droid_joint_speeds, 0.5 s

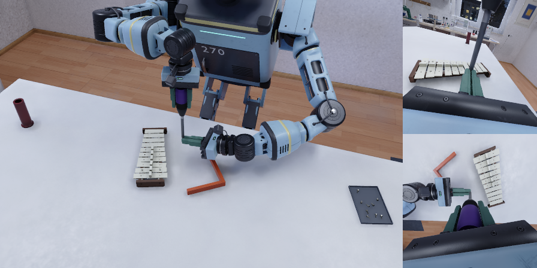R joints 132 18 -87 94 -80 94 -119, 493 -34 244, 4 0 -100, 27 -96 1, 38. L joints 79 35 -73 93 142 -34 90, 491 -26 87, 1 -99 -13, -100 -1 0, 1. Torso joints 374. Base. Camera 1372 341 965, -70 -25 -67, -33 94 0

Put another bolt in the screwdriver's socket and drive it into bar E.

[0.00, 0.01, 0.00, 0.01, 0.00, 0.00, 0.00, 0.99, 0.00, 0.00, 0.00, 0.00, 0.00, 0.00, 0.00, 0.84, 0.000, 0.000, 0.000, 0.000]
